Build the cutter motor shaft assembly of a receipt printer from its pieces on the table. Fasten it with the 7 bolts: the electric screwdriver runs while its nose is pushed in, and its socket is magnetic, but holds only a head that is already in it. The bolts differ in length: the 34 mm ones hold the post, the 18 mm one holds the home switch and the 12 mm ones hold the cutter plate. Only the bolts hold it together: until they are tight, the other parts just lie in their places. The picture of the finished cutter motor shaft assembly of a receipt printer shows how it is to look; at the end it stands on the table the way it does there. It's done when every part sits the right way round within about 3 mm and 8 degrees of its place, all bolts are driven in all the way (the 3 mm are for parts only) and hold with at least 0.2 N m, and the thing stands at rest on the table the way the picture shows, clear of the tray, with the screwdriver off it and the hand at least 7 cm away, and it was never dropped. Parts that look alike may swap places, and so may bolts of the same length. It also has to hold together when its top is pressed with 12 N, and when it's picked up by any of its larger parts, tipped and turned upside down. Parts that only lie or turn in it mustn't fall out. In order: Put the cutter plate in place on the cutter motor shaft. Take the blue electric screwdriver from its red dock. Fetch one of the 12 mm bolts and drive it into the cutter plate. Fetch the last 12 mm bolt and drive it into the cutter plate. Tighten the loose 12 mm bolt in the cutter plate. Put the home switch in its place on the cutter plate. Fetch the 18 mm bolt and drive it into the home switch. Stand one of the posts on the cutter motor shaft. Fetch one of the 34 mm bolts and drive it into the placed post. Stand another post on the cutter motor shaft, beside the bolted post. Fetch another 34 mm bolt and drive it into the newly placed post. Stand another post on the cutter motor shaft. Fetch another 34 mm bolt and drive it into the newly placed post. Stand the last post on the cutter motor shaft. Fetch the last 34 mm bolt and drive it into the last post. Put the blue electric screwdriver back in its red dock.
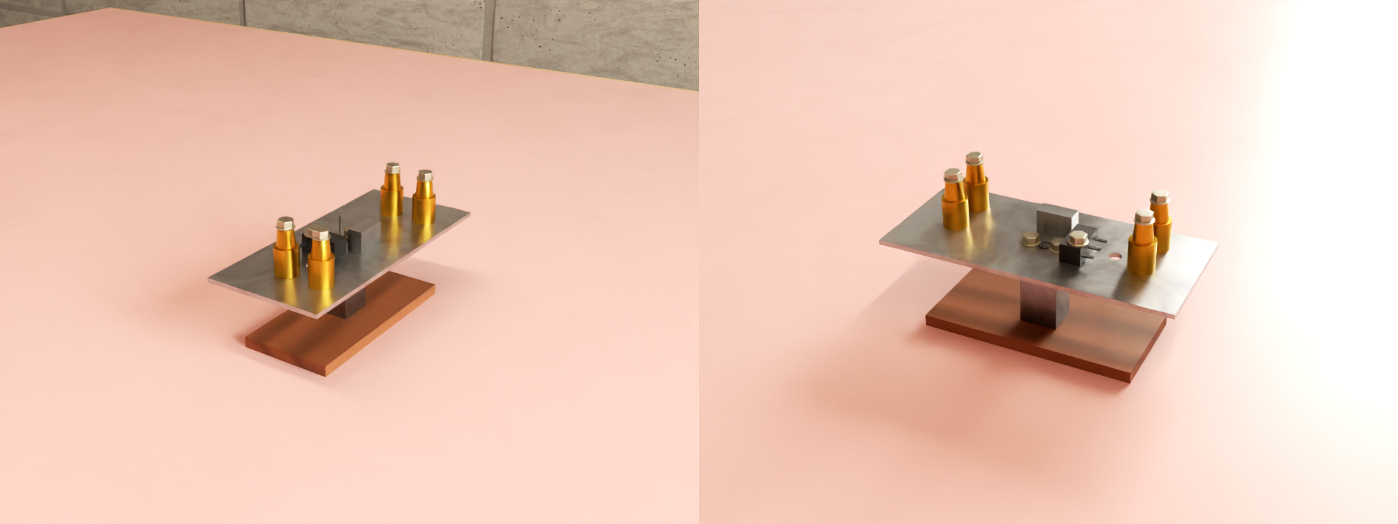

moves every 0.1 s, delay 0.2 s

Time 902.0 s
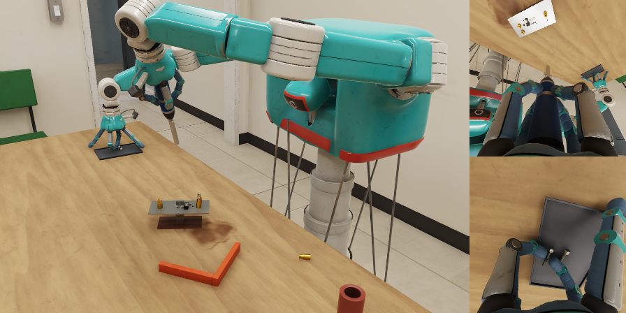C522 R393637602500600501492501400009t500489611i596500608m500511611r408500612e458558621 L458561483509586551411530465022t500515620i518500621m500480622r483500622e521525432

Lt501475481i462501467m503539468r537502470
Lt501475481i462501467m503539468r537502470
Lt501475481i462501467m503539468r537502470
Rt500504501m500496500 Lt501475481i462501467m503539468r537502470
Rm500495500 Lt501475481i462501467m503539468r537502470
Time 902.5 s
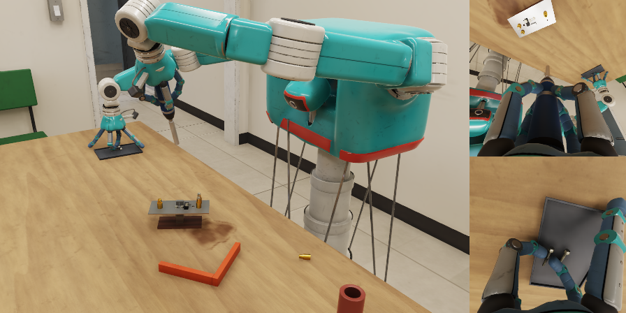C522 R393637602500600501492501400009t500489611i596500608m500511611r408500612e458558621 L458561483509586551411530465022t500515620i518500621m500480622r483500622e521525432

Rt500504501m500495500 Lt501475481i462501467m503539468r537502470
Rt500504500m500495500 Lt501475481i462501467m503539468r537502470
Rt500501499m500498498 Lt501475481i462501467m503539468r537502470
Rt500502497i498500502m500496496r498500498 Lt501475481i462501467m503539468r537502470
R501500501t500502497i496500503r499500500 Lt501475481i462501467m503539468r537502470
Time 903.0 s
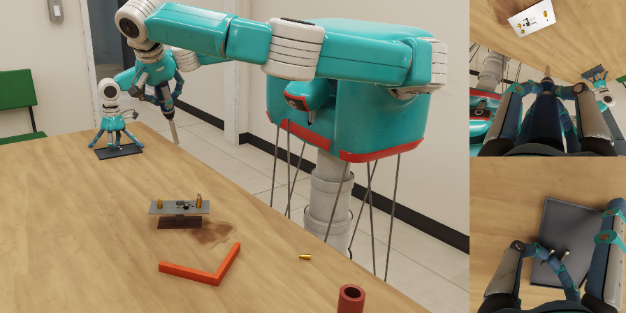C522 R392638602500600500492500400000t500494611i596500608m500507612r408500612e458558621 L458561483509586551411530465022t500515620i518500621m500480622r483500622e521525432

Rt500503498i495500504m500495497r501500500 Lt501475481i462501467m503539468r537502470
Rt500503499r501500501 Lt501475481i462501467m503539468r537502470
Rt500504498i495500504m500494497r503500502 Lt501475481i462501467m503539468r537502470
Ri495500504r506500504 Lt501475481i462501467m503539468r537502470
Rt500505497i495500504m500493495 Lt501475481i462501467m503539468r537502470
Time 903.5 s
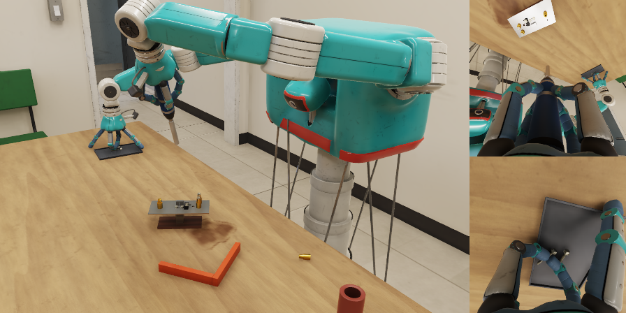C522 R393638602501600500492500400000t500494610i594500611m500506610r409500613e458558621 L458561483509586551411530465022t500515620i518500621m500480622r483500622e521525432

Ri495500504m500492495r506500504 Lt501475481i462501467m503539468r537502470
R500498501r506500504 Lt501475481i462501467m503539468r537502470
R500496500 Lt501475481i462501467m503539469r537502471
R500494500i495500504r506500503 Lt501475481i462501467m503539469r537502471
R501492500i495500504r505500503 Lt501475481i462501467m503539468r537502470
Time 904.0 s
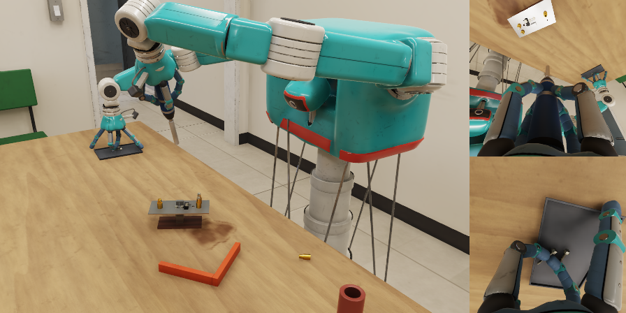C522 R393637602501600500492500400000t500495611i592500612m500506611r414500617e458558621 L458561483509586551411530465022t500515620i518500621m500480622r483500622e521525432

R501490500i495500504r505500503 Lt501475481i462501467m503539468r537502470
R500491500i494500504r505500503 Lt501475481i462501467m503539468r537502470
Ri496500502r503500502 Lt501475481i462501467m503539468r537502470
Rr501500500 Lt501475481i462501467m503539469r537502471
Ri498500501 Lt501475481i462501467m503539469r537502471
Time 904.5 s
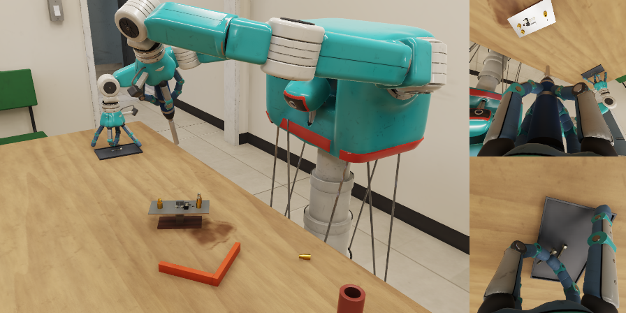C522 R392634602501600500492501400000t500495611i585500617m500506611r422500621e458556622 L458561483509586551411530465022t500515620i518500621m500480622r483500622e521525432

R501498500t500505496i495500503 Lt501475481i462501467m503539468r537502470
Ri494500503r502500501 Lt501475481i462501467m503539468r537502470
Ri496500502 Lt501475481i462501467m503539468r537502470
Ri497500501 Lt501475481i462501466m503539468r537502470
Ri497500501 Lt501475481i462501466m503539468r537502470
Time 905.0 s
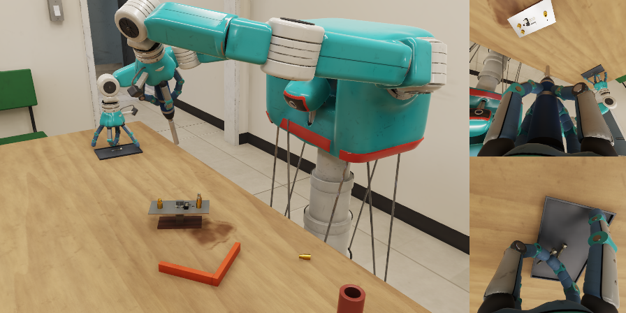C522 R392634602501600500492501400000t500495611i579500620m500506611r423500621e458556622 L458561483509586551411530465022t500515620i518500621m500480622r483500622e521525432

Lt501475481i462501467m503539468r537502470
Lt501475481i462501467m503539468r537502470
Lt501475481i462501467m503539468r537502470
Lt501475481i462501466m503539468r537502470
Lt501475481i462501466m503539468r537502470
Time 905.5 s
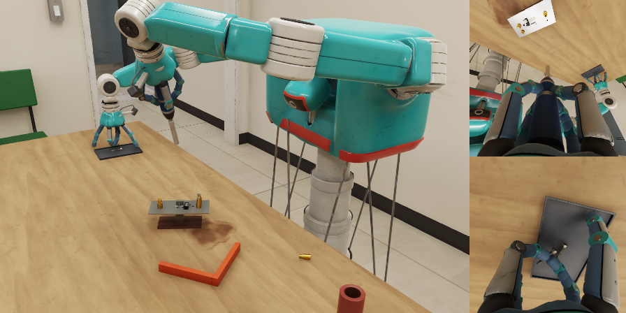C522 R392634602501600500492501400000t500495611i576500622m500506611r424500622e458556622 L458561483509586551411530465022t500515620i518500621m500480622r483500622e521525432

Lt501475481i462501466m503539468r537502470
Lt501475481i462501467m503539468r537502470
Lt501475481i462501467m503539468r537502470
Lt501475481i462502466m503539468r537502470
Lt501475481i462502466m503539468r537502470
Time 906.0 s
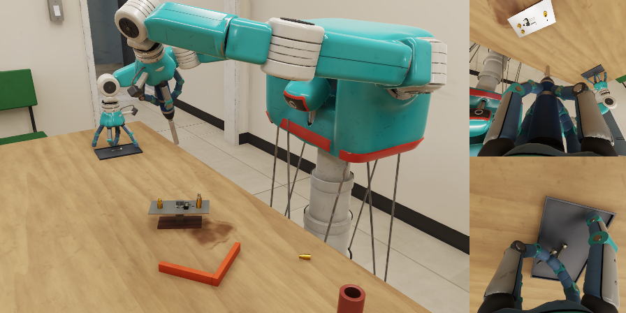C522 R392634602501600500492501400000t500495611i576500622m500506611r424500622e458556622 L458561483509586551411530465022t500515620i518500621m500480622r483500622e521525432

Lt501475481i462502466m503539468r537502470
Lt501475481i462502467m503539468r537502470
Lt501475481i462502467m503539468r537502470
Lt501475481i462502466m503539468r537502470
Lt501475481i462502466m503539468r537502470
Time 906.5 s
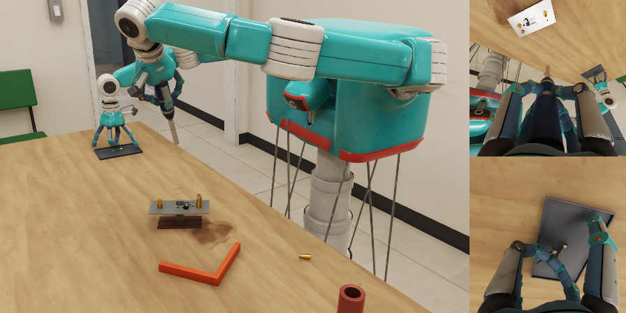C522 R392634602501600500492501400000t500495611i576500622m500506611r424500622e458556622 L458561483509586551411530465022t500515620i518500621m500480622r483500622e521525432

Rm500493495 Lt501475481i462502466m503539468r537502470
Lt501475481i462502467m503539468r537502470
Lt501475481i462502467m503539468r537502470
Lt501475481i462502466m503539468r537502470
Lt501475481i462502466m503539468r537502470
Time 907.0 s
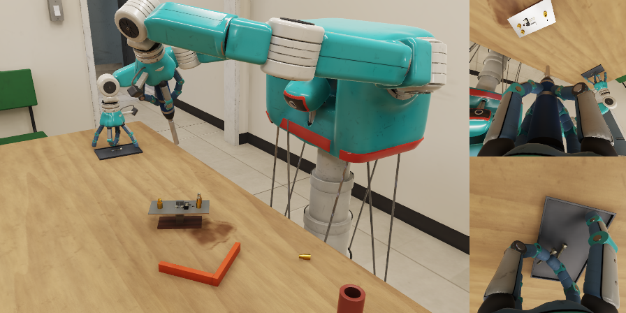C522 R392634602501600500492501400000t500495611i576500622m500506611r424500622e458556622 L458561483509586551411530465022t500515620i518500621m500480622r483500622e521525432

Lt501475481i462502466m503539468r537502470
Lt501475481i462502466m503539468r537502470
Lt501475481i462502466m503539468r537502470
Lt501475481i462502466m503539468r537502470
Lt501475481i462502466m503539468r537502470
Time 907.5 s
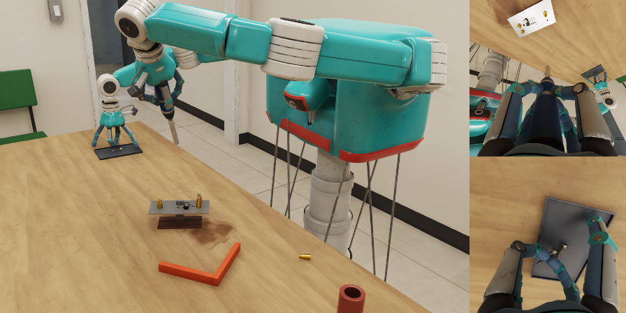C522 R392634602501600500492501400000t500495611i576500622m500506611r424500622e458556622 L458561483509586551411530465022t500515620i518500621m500480622r483500622e521525432

Lt501475481i462502466m503539468r537502470
Lt501475481i462502466m503539468r537502470
Lt501475481i462502466m503539468r537502470
Lt501475481i462502467m503539469r537502470
Lt501475481i462502467m503539469r537502470
Lt501475481i462502466m503539468r537502470
